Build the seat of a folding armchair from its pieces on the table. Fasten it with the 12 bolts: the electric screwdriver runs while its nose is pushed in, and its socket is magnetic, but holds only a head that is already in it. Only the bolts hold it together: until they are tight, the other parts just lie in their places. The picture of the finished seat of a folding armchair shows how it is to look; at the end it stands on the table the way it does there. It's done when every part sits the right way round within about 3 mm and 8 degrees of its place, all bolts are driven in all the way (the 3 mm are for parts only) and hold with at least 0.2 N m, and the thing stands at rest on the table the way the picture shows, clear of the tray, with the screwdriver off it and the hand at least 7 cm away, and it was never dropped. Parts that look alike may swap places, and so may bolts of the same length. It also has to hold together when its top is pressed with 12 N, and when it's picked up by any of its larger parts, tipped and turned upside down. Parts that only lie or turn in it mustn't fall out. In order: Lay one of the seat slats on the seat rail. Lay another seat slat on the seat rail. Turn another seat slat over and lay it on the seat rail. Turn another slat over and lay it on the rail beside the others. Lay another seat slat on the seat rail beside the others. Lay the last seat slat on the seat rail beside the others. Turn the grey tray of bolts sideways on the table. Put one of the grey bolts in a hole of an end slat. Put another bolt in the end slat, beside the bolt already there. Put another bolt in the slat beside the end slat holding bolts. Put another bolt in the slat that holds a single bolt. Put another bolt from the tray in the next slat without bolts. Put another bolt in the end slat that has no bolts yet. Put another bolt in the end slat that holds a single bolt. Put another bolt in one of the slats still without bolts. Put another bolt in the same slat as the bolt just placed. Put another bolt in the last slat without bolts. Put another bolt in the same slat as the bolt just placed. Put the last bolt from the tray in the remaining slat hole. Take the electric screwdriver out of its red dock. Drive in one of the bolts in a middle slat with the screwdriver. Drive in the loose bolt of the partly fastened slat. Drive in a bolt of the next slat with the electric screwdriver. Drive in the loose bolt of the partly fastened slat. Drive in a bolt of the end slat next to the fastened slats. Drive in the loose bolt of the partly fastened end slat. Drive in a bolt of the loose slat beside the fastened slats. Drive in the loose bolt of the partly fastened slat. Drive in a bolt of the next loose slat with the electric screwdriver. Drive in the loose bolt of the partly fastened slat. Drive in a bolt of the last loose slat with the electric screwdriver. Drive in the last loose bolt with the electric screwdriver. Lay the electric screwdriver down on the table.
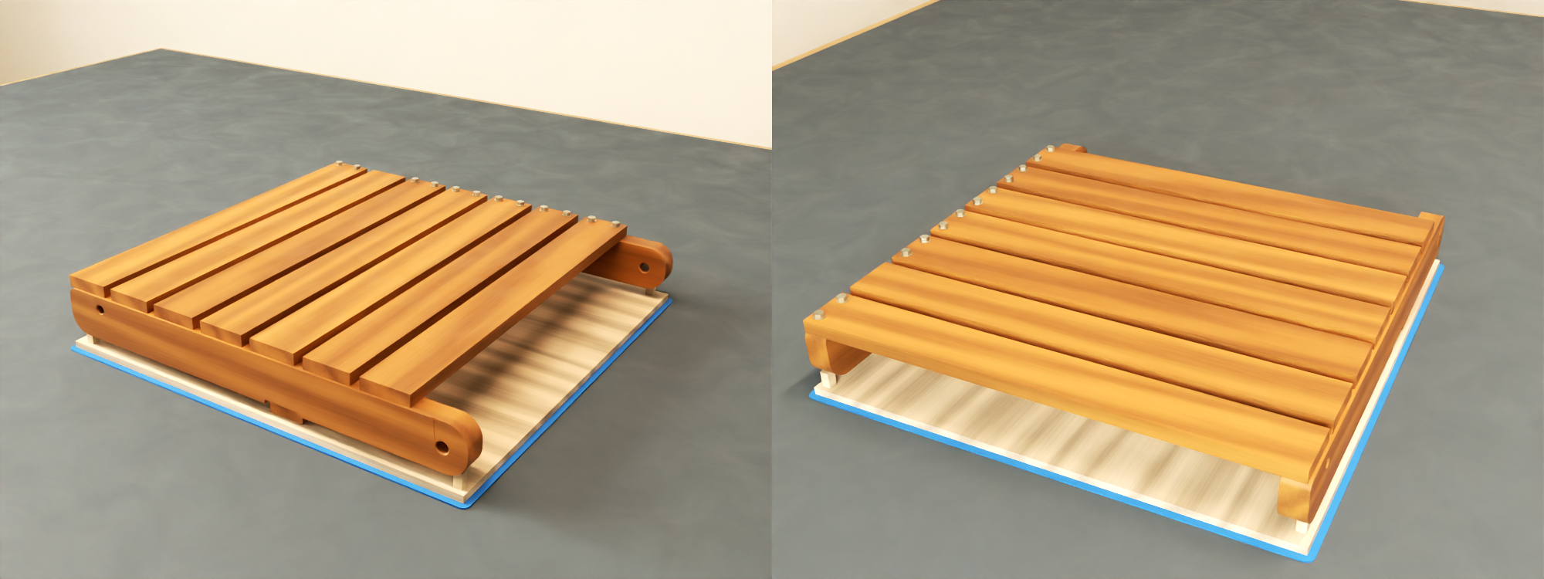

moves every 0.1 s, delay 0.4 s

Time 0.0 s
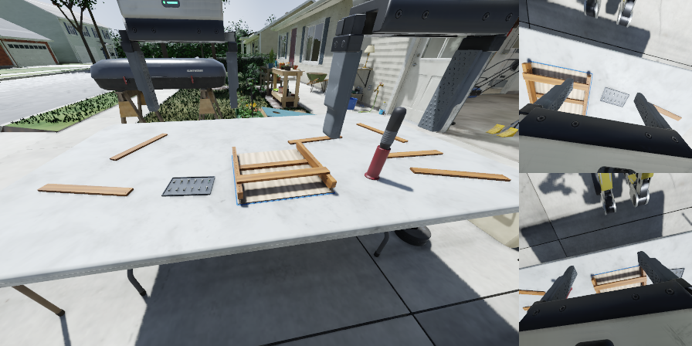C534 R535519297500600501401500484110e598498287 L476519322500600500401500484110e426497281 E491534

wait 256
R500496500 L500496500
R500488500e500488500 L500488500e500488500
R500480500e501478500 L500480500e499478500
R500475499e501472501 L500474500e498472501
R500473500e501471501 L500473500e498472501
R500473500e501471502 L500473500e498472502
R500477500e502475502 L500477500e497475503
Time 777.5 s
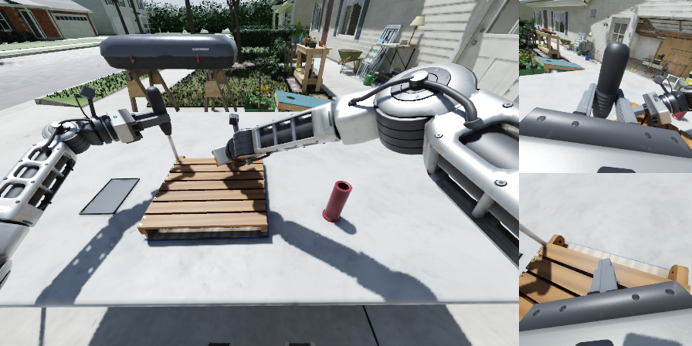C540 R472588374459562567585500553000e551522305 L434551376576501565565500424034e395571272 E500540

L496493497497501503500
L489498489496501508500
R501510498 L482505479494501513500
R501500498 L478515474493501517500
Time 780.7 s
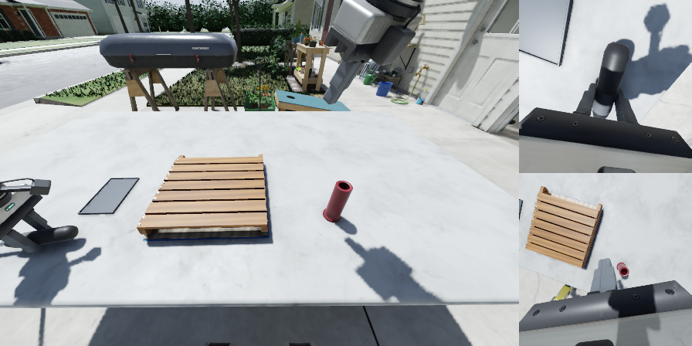C540 R536528331481593531585500553000e603493273 L375600304499600500518500402034e372529234 E500540

R547507469494500496500
R545515471493501496500
R539526476493501496500
R529540483493500495500
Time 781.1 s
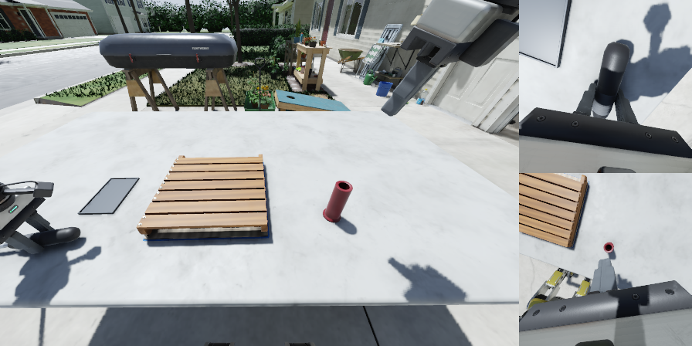C540 R556529318485596523585500553000e616500261 L375600304499600500518500402034e372529234 E500540

R518550489493500495500
R508554494494501496500
R503555496494501497500e504513497
R501555497495500497500
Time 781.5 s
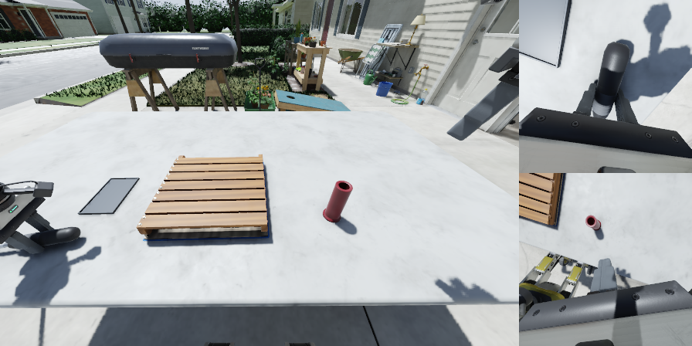C540 R574534306490598515585500553000e625510251 L375600304499600500518500402034e372529234 E500540

R500549498496500497500 L500499500
R500539499496500498500
R501525500498500498500
R501511500
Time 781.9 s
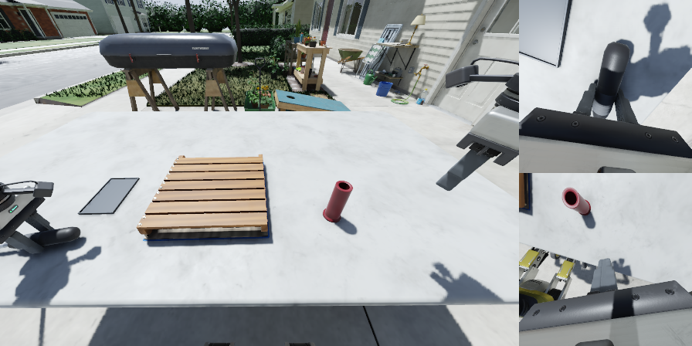C540 R579557303496600505585500552000e628519248 L375600304499600500518500402034e372529234 E500540

R500503500500500500500
R500500500
hold
hold
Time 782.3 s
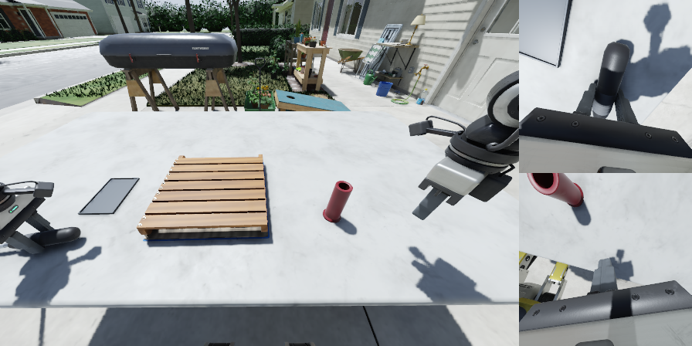C540 R580574303500600500585500553000e628522249 L375600304499600500518500402034e372529234 E500540

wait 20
L500501500
L500503500
L500504500
L500504500
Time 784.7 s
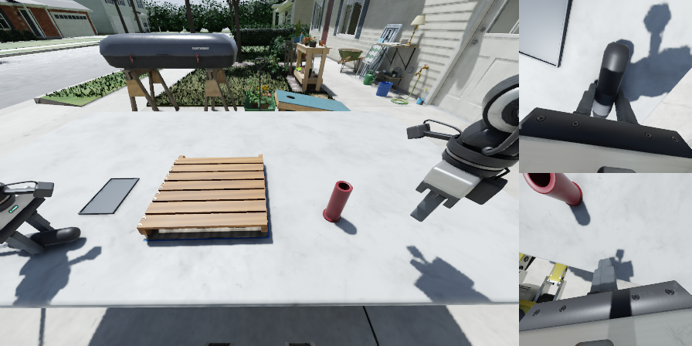C540 R579574303500600500585500553000e628522250 L375600304499600500518500402034e372529234 E500540

L500503499
hold
hold
hold
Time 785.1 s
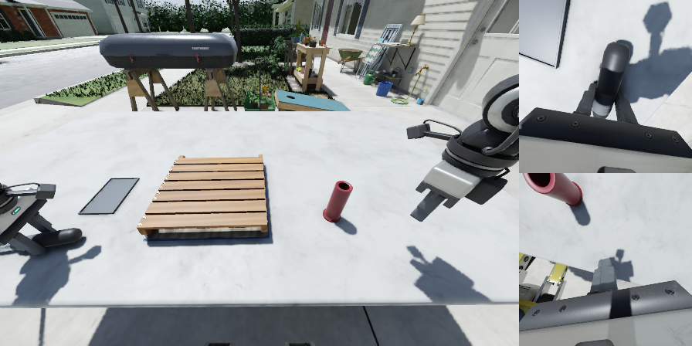C540 R579574303500600500585500553000e628522250 L375602304499600500518500402034e372530234 E500540

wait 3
R500500500500500500540 L500503499500500499522
R500500500500500500540
R500500500500500500540
hold
hold
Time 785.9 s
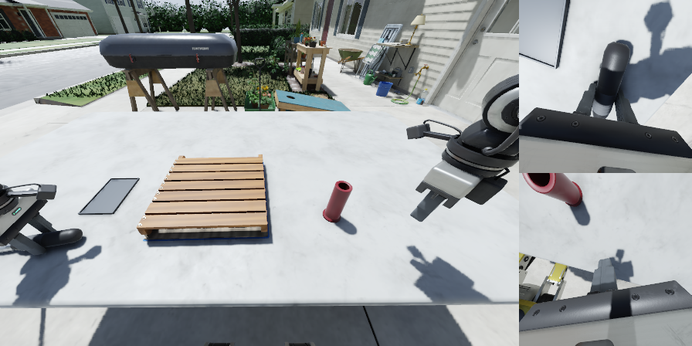C540 R579574303500600500585500553000e628522250 L375602304499600500518501402034e372530234 E500540

hold
hold
hold
hold
